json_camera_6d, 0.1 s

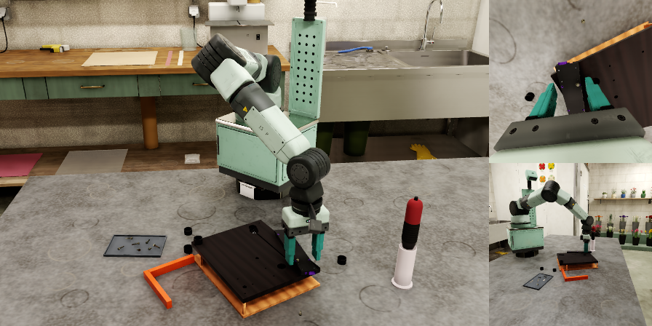R 135 213 1091, 0 91 41, -96 11 -25, 55. Camera 712, 0 -92 -40
{"arm": {"position": [0.135, 0.213, 1.091], "rotation": [0.272, 0.397, -0.877, -0.962, 0.110, -0.249], "gripper": 0.055}}

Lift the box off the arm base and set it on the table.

{"arm": {"position": [0.134, 0.207, 1.087], "rotation": [0.221, 0.402, -0.888, -0.975, 0.090, -0.202], "gripper": 0.055}}
